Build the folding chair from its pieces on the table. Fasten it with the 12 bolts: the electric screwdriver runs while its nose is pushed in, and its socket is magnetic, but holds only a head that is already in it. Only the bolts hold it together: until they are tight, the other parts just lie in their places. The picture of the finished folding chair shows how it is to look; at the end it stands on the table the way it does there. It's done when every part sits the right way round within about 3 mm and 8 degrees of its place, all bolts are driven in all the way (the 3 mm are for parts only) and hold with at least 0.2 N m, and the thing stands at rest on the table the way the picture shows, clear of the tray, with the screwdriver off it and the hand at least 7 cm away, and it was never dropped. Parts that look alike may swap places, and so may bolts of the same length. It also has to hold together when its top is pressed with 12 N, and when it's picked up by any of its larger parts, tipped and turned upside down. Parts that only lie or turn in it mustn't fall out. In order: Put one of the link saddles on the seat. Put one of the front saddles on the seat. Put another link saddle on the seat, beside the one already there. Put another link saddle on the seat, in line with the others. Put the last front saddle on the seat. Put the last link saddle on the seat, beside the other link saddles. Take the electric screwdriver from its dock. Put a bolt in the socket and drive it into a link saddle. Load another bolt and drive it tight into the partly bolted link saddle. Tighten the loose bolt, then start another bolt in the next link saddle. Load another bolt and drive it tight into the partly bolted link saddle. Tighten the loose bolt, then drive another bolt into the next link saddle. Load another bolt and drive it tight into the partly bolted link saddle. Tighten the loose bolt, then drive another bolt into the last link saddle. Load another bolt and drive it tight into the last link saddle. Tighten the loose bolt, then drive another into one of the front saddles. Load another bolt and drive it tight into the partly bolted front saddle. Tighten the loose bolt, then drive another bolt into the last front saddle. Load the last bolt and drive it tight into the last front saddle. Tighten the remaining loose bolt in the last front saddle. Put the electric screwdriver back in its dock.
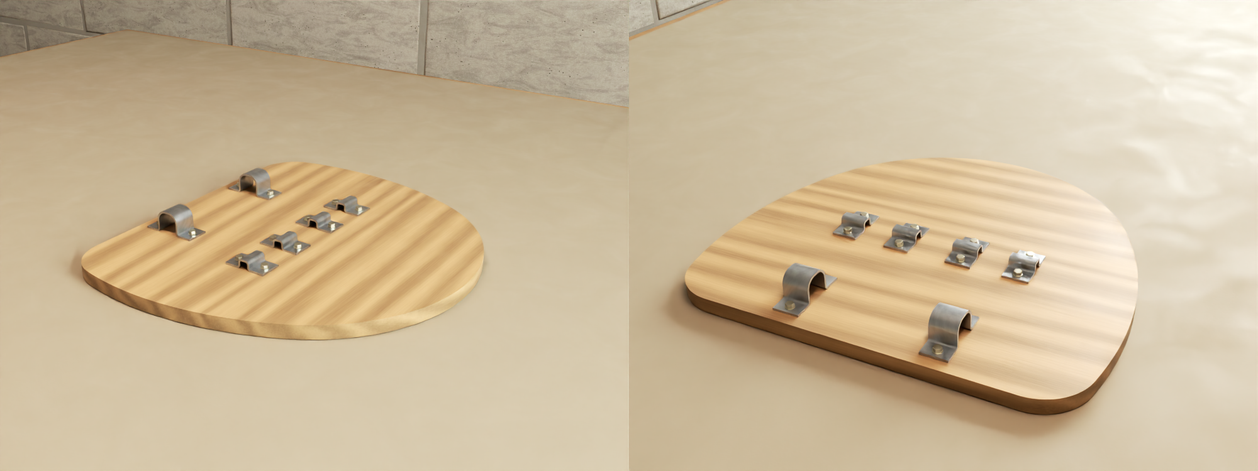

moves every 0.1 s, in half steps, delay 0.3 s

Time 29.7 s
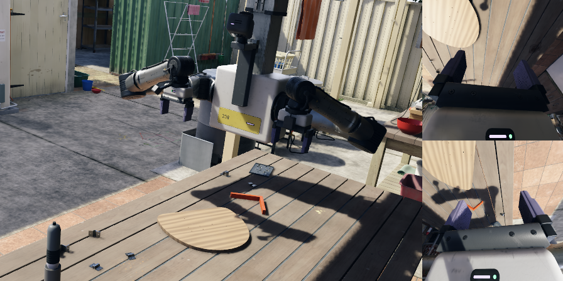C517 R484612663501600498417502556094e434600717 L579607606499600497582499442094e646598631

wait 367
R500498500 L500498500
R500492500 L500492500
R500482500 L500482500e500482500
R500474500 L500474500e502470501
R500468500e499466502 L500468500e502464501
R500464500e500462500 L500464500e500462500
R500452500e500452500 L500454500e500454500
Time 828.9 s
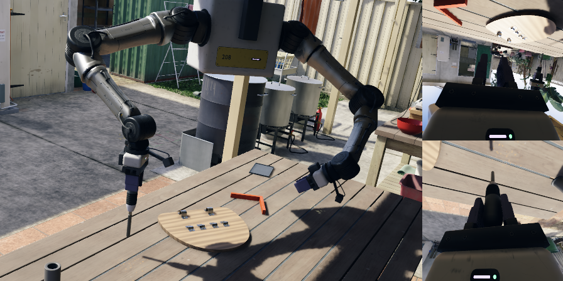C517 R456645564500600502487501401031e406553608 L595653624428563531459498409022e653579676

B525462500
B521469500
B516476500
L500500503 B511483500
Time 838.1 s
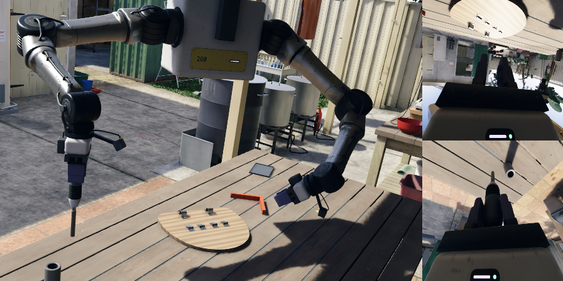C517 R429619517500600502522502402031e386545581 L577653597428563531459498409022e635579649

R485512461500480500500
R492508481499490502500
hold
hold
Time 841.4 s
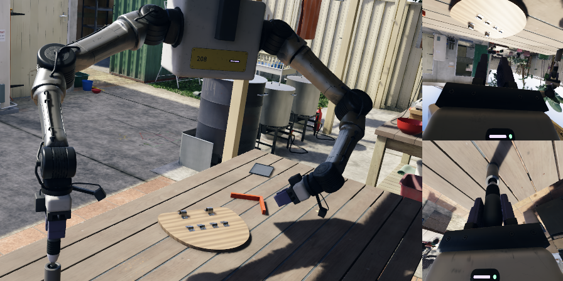C517 R425651503499600502544502410031e404563570 L577653597428563531459498409022e635579649

R500498500
R502500501
R500506503
R499510502
R500514500
R500516500
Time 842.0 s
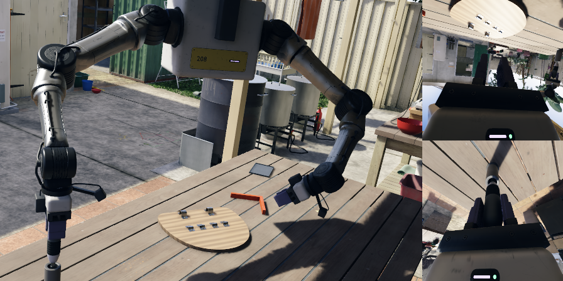C517 R425652503499600502544502410031e404563570 L577653597428563531459498409022e635579649

R500516500
R500512500
R500508500
R500504500
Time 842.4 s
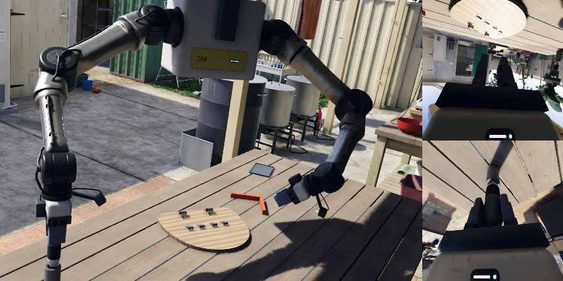C517 R425655503499600502544502410031e405565570 L577653597428563531459498409022e635579649

R500502500
hold
hold
hold
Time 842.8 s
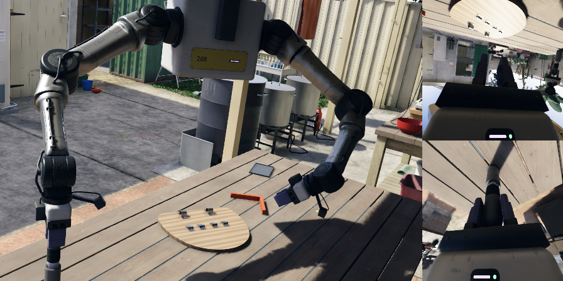C517 R425657503499600502544502410031e406566570 L577653597428563531459498409022e635579649

hold
R500502500501500498529
hold
R502500501
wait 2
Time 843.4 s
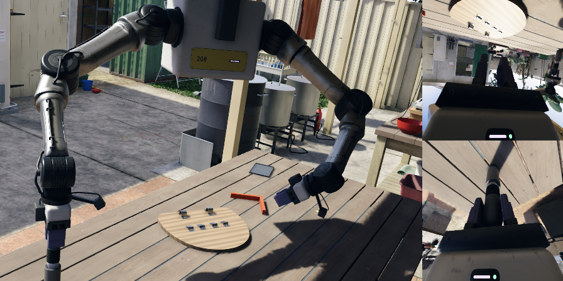C517 R425657503500600502544502410038e406566570 L577653597428563531459498409022e635579649

hold
R500498500
R500490500
R500478500
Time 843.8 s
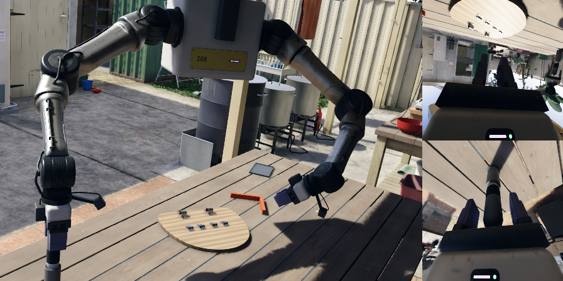C517 R425657503500600502544502410060e406566570 L577653597428563531459498409022e635579649

R501460498e480470500
R500444497
R498430499
R502424501
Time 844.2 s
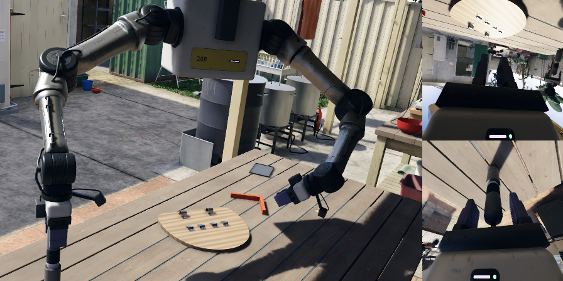C517 R425652503500600502544502410060e404563570 L577653597428563531459498409022e635579649

R502430501
R500440500
R500458500
R500474500500500500500
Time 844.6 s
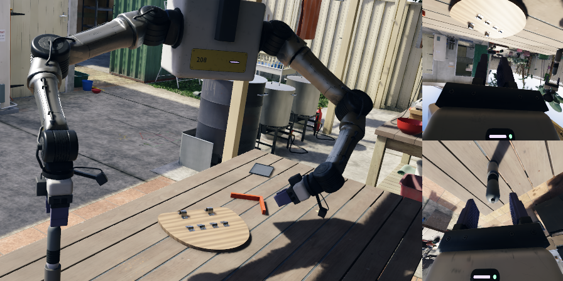C517 R425637503500600502544502410060e398555572 L577653597428563531459498409022e635579649

R502488501
hold
hold
hold
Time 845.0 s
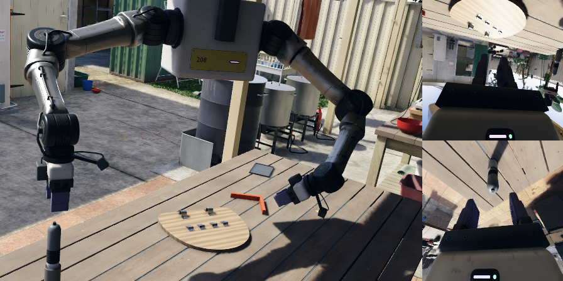C517 R425631503500600502544502410060e395552573 L577653597428563531459498409022e635579649

hold
hold
hold
hold
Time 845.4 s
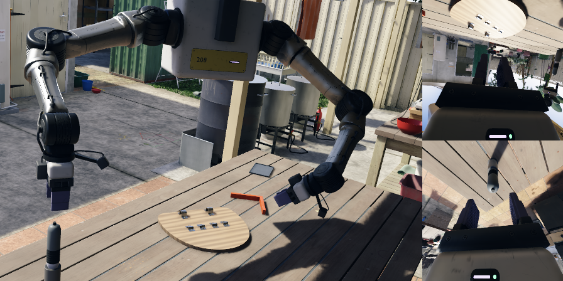C517 R425631503500600502544502410060e395552573 L577653597428563531459498409022e635579649

hold
hold
hold
hold
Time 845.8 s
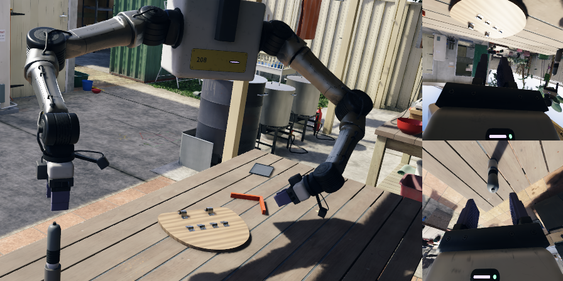C517 R425631503500600502544502410060e395552573 L577653597428563531459498409022e635579649

done
